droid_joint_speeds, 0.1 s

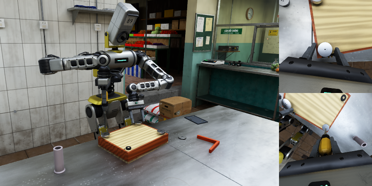R joints 91 76 -82 122 -85 97 1, 353 -316 263, 0 1 -100, 71 -70 -1, 31. L joints 60 9 -99 111 -152 87 87, 347 -66 82, 47 -16 -87, -33 -94 0, 62. Torso joints 436. Base. Camera 1262 -963 587, -69 68 -25, 70 71 2

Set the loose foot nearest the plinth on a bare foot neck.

[0.00, 0.00, 0.00, 0.00, 0.00, 0.00, 0.00, 1.00, 0.06, 0.06, 0.06, 0.06, 0.07, 0.01, -0.05, 0.44, 0.000, 0.000, 0.000, 0.00]
